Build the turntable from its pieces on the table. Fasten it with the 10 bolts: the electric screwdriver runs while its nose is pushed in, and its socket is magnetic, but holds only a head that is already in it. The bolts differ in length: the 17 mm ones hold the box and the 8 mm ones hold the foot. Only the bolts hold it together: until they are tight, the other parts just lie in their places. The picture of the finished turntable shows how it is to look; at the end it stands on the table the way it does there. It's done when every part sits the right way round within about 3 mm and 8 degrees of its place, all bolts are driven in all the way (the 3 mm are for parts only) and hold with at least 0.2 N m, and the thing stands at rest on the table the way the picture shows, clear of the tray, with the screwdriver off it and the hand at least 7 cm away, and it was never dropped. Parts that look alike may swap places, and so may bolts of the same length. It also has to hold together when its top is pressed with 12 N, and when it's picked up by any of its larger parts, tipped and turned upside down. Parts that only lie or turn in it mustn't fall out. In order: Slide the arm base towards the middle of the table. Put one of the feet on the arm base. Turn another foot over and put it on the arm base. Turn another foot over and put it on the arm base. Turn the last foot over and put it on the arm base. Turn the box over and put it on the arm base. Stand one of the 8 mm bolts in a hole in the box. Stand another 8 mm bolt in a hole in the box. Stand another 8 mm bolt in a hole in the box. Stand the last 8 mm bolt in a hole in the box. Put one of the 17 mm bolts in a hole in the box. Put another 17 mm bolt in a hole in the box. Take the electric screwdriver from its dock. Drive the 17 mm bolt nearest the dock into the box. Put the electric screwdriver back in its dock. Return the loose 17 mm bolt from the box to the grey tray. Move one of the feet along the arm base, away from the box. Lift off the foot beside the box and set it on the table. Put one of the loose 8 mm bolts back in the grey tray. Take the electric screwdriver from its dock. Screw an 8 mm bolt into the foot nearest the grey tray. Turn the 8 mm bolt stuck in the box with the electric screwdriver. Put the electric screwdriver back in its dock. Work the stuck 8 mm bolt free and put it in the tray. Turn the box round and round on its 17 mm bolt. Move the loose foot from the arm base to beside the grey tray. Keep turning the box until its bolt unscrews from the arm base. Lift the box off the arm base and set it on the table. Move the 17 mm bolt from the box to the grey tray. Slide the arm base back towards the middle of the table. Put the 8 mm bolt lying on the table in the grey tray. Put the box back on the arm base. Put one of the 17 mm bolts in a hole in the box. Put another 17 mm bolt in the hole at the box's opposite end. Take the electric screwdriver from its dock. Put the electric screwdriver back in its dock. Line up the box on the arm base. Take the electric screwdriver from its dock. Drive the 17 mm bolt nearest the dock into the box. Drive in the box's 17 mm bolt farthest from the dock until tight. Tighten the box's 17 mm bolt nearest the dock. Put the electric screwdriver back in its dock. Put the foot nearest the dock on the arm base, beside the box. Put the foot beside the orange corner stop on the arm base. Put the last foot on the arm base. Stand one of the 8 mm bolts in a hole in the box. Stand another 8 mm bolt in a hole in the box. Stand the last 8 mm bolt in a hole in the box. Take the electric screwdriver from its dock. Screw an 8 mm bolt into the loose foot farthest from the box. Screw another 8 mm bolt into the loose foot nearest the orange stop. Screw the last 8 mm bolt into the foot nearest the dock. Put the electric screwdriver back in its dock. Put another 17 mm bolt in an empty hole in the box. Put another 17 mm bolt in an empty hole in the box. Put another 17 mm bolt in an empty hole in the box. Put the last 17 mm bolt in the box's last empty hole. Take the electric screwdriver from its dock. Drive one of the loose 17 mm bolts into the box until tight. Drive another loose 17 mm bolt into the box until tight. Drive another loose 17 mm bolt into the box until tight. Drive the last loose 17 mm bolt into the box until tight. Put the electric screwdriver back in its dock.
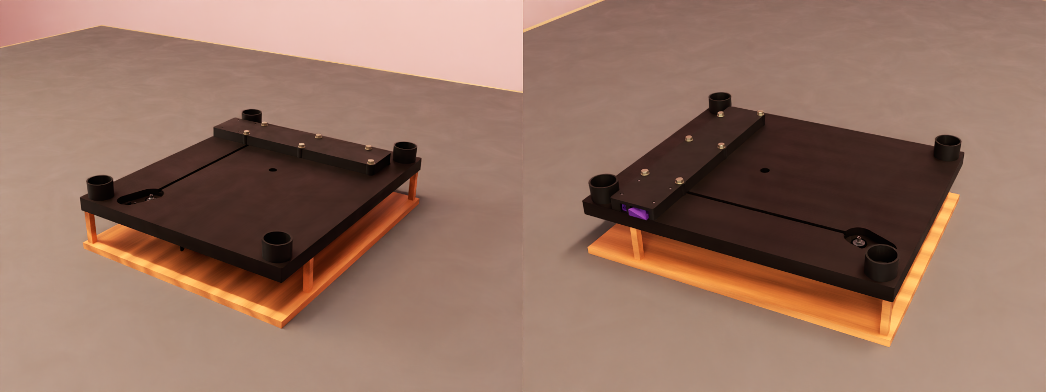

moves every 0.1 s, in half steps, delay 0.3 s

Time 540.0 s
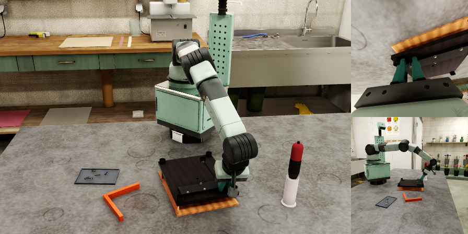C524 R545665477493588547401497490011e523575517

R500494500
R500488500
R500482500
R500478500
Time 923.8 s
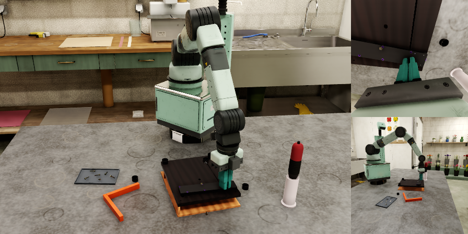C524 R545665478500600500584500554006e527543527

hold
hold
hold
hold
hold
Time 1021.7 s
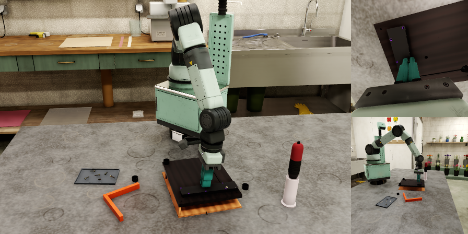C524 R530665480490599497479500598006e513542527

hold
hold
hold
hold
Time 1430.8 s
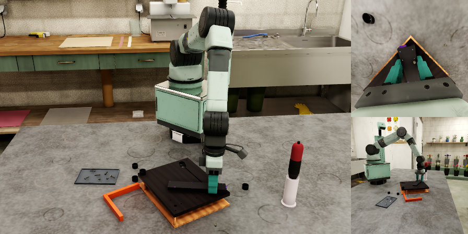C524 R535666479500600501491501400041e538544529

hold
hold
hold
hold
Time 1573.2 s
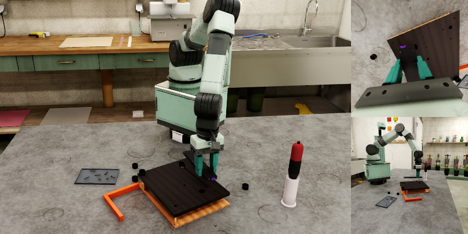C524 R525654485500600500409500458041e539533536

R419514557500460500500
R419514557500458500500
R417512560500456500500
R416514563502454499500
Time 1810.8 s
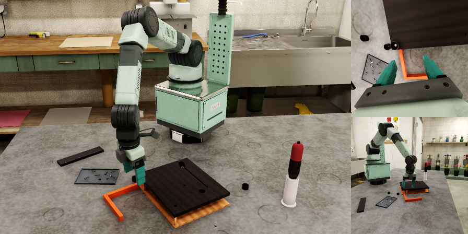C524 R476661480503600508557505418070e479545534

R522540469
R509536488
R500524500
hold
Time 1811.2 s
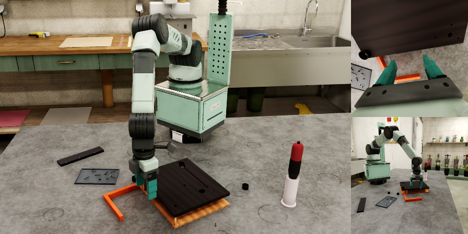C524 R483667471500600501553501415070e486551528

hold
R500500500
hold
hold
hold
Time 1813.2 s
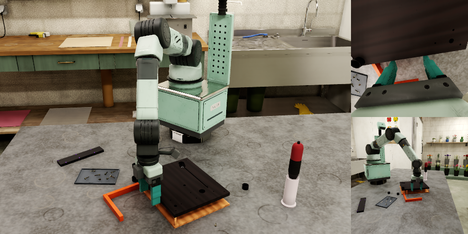C524 R486670472500600501553501415071e488551527

R522500515
R524500514
R524500514
R523500512
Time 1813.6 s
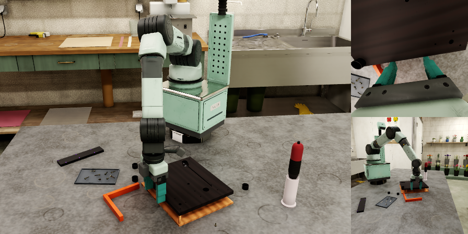C524 R490670475500600501553501415070e490549527

R521500513
R522502515
R522502515
R521502513
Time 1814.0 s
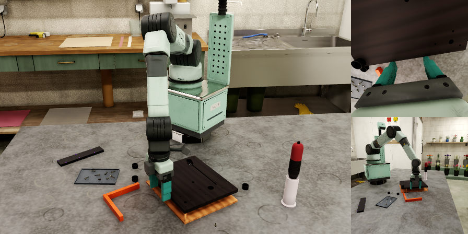C524 R494670477500600501553501415070e493547527

R518500511
R513500507
hold
hold
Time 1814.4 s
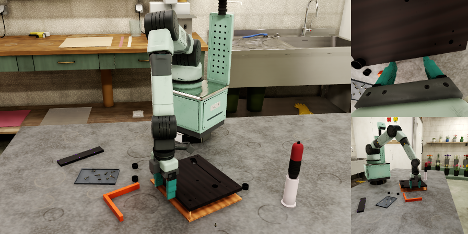C524 R497670479500600501553501415070e495545528

R504502503
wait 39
R497500499
R494498497
R490480494
R493460495
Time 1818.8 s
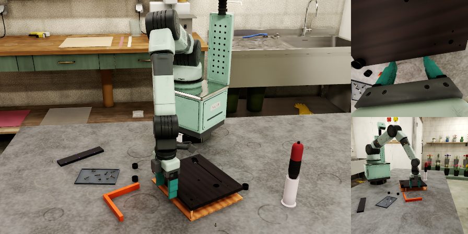C524 R498670480500600501553501415070e495545528

R494458497
R499468498
R513472495502490499500
R530472492503476501460
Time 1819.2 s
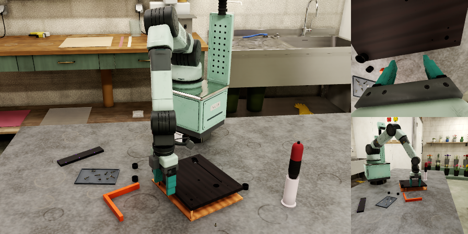C524 R496664479500600501553501415070e494542530

R548484487505458502460
R562498484509442500460
R562508484511434499500
R560510485511432499469e509538479
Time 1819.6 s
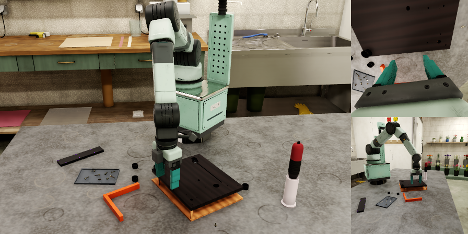C524 R502659477500600503566503425070e496540530

R556512485512430498500
R551510485511432496500
R553510484511432496500
R555510483511434496500
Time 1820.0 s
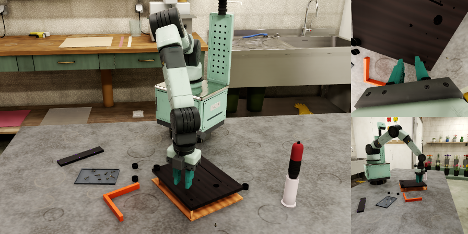C524 R514660474498599511593506465030e499547526

R559512483511434496500
R562512484510440494500
R549518486509454495500
R531524490505472497500
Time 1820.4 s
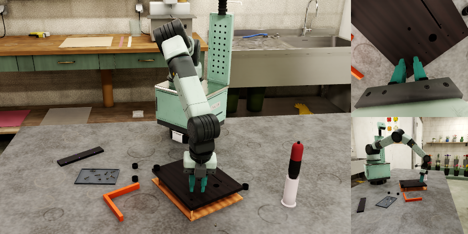C524 R525663470494598517599503513024e504556521

R516518496
R504506500500496500500
R502500499500500500500
hold
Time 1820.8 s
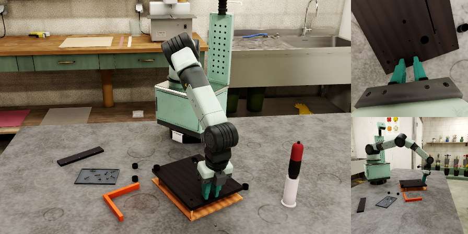C524 R533666468492598520593500536024e510564519

R500500500
hold
hold
hold
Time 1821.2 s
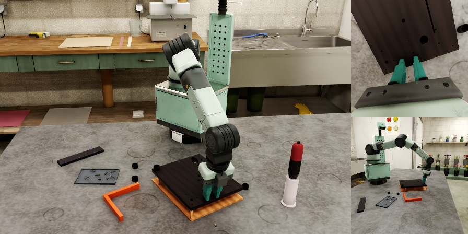C524 R533666468492598520593500536024e510564519

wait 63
R500492500
R499482498
R503478485497502499500
R505482468493506499506
R511494441487516498500
R512512420479526496500
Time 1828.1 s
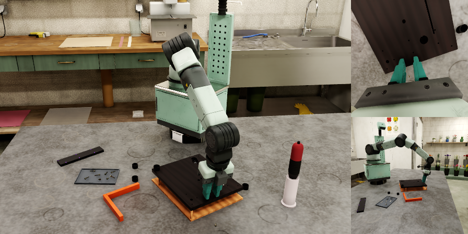C524 R533664468493598520593500536024e510563519

R512526415478528494500
R510532421478524494500
R507536443484518495500
R503536469
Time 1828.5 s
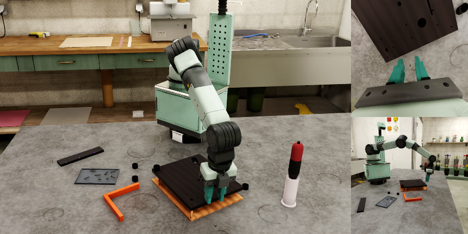C524 R535664455496599510597501524030e513570517

R501528486495504498500
hold
hold
hold
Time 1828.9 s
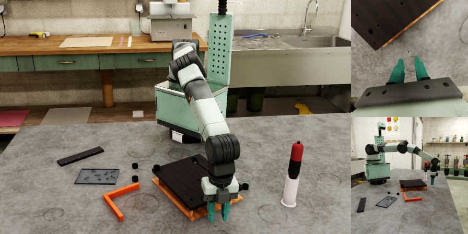C524 R537672445500600502599500513030e517581516

hold
hold
hold
hold
hold
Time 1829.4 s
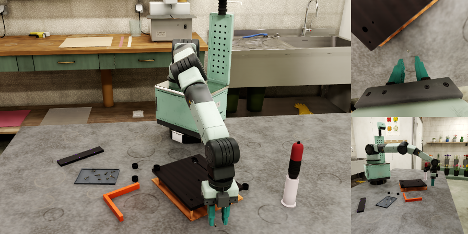C524 R536672445500600501599500513030e516580516

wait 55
R500500500500500500488
R499504510
R497508520
R496510525
R498508524
R497506523
R496504518
R498506513
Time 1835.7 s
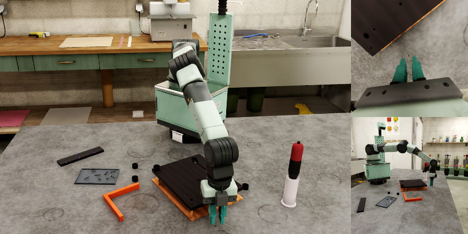C524 R536674448500600501599500513018e513575517

R500506504
hold
hold
hold
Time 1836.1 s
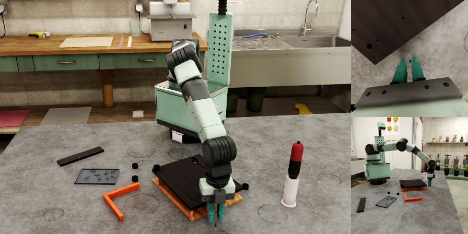C524 R535675452500600501599500513018e512573517

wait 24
R500502500500500500503
R502510499
R502516499500500500494
R501518502
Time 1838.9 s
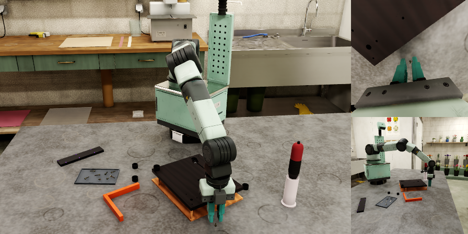C524 R535675452500600501599500513021e512573517

R501516502
R500512500500500500505
R500510500
R500508500
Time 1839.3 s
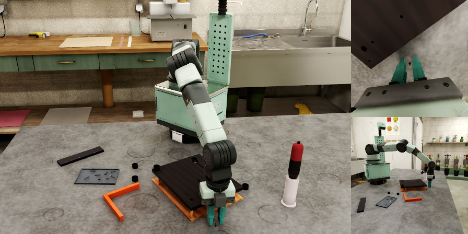C524 R536679452500600501599500513015e513576517

R500506500
hold
R499504498500500500485
hold
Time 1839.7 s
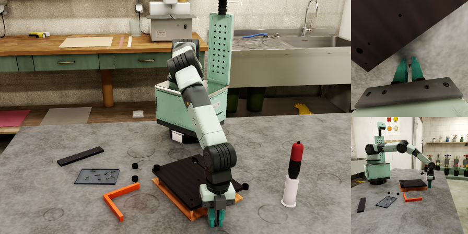C524 R536680452500600501599500513016e513577516

hold
R500504500
hold
hold
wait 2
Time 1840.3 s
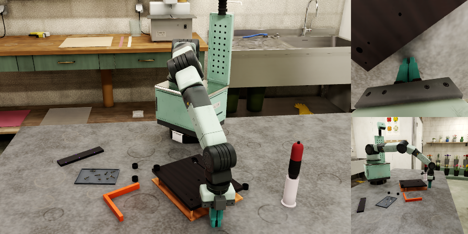C524 R536680451500600500599500513006e513577516

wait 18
R501500502
R501490502
R498474501502502499500
R492454502501506497500
R483436510502514495500e465442511
R468422520501526490500
R452420529503536485500
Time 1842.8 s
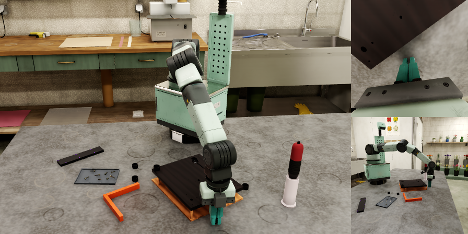C524 R535673452501600501600499510006e512573517

R434428537504544482500
R423446546504550479500
R416462550505554476500
R409474551506558474500
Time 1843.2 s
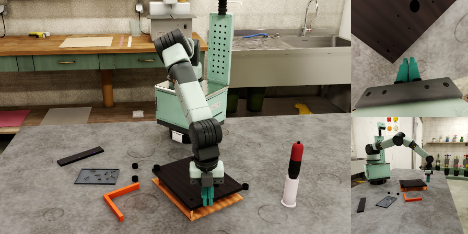C524 R524658458512599501598489483006e499557522

R408484549506560474500
R408490549508562473500
R412494547509560472500e402496562
R407496548511562471500
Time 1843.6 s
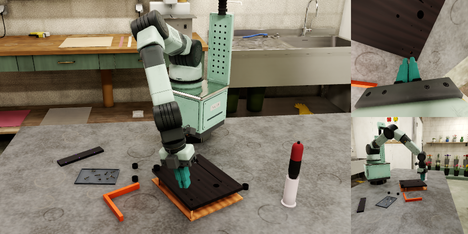C524 R508654468527596496582475449006e479546533

R406498548510564469500
R407498548509562467500
R412498547511560466500
R410498548513560465500
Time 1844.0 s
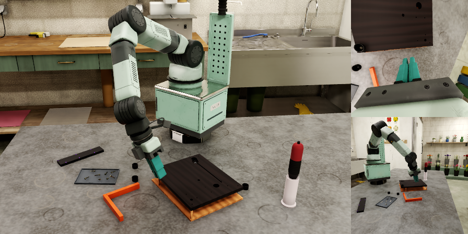C524 R487652479544588485540466415006e460546546

R406498546510556465500
R405500547510554465500
R405504547510552465500e438540585
R409510547510548465500
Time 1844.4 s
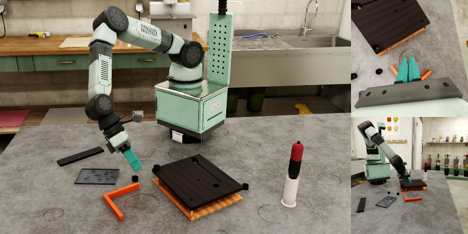C524 R471652487555579473499468405006e444550563

R406516546511546466500
R408526545509542467500
R413538542507538471500
R424554540505532472500
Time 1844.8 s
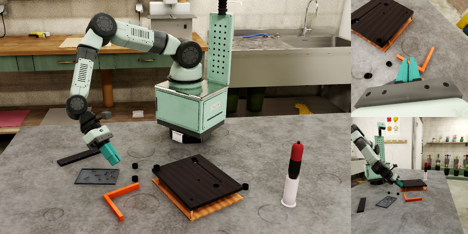C524 R451653497561567458459481411006e433558579

R436564534505528476500
R454566524505522481500
R473560513503514489500
R488546507501508493500
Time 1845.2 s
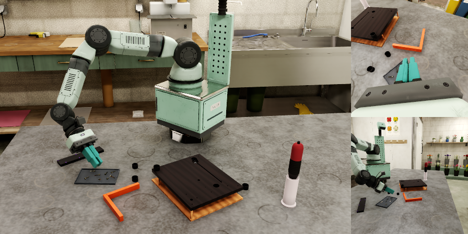C524 R435663505562557445436495423006e427573588

R495524503
hold
hold
hold
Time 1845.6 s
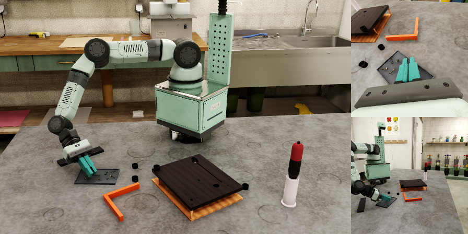C524 R431673506561553442431500428006e426583589

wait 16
R500504500
R500510500
R499516503
R499516503
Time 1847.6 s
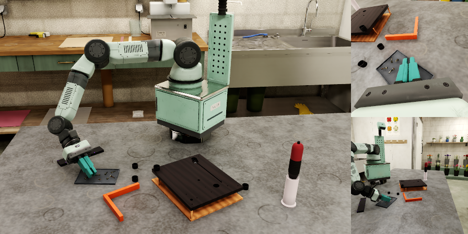C524 R431673506561554442431500428006e426583589

R498512501
R499508498
hold
hold
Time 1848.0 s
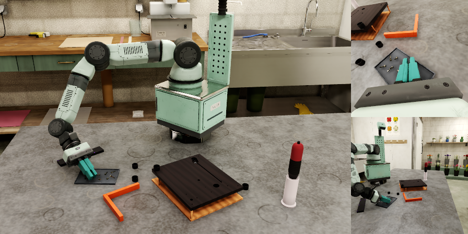C524 R431676507561554442431500428006e426585588

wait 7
R502502499500500500514
R502502499500500500506
hold
R500502500
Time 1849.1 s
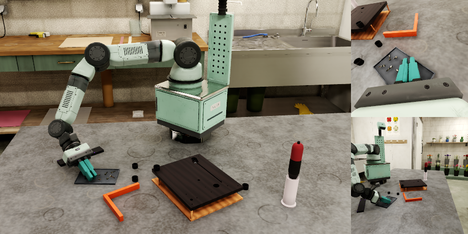C524 R431676507561554442431500428006e426586588

hold
hold
hold
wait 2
R501498502
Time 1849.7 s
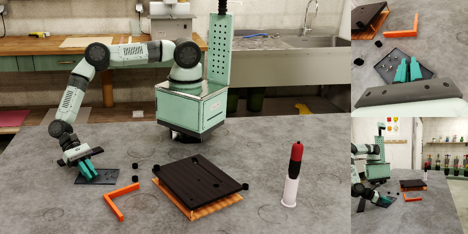C524 R431676507561553442431500428012e426586588

R501492502
R500482500
R499474498
R500466500e499474510
R501466502500500500516
R498472501
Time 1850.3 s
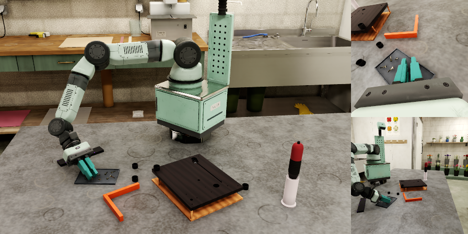C524 R431673507561554442431500428012e426583589

R499482498
hold
hold
hold
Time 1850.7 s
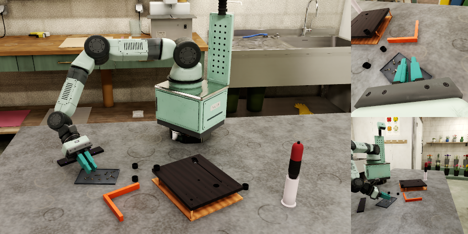C524 R431668507561554442431500428028e426578590

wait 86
R500492500
R501482502
R493474513499496510500
R485472527495490524534
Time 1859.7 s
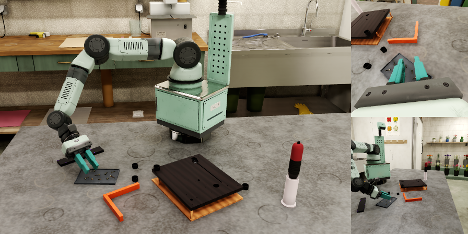C524 R431667507561554442431500428028e426578590

R472482543494482542500
R465496556493474557500
R464506559494466563500
R467510555499460563500
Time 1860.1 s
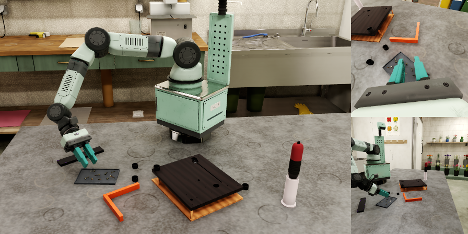C524 R428662512556561444437487423037e426568594

R469510552503456563500
R468510550507454558500
R471510551512450553500
R469510552515446551500
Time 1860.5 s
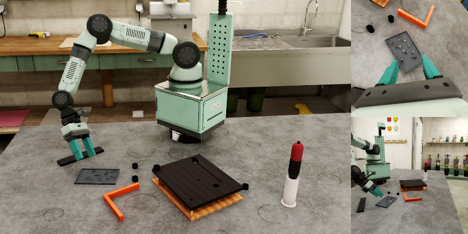C524 R421664523537581455471464411062e429556597

R468510553520442548500
R468510553525442541500e526468453
R466514558529442534500
R464520562530444529500
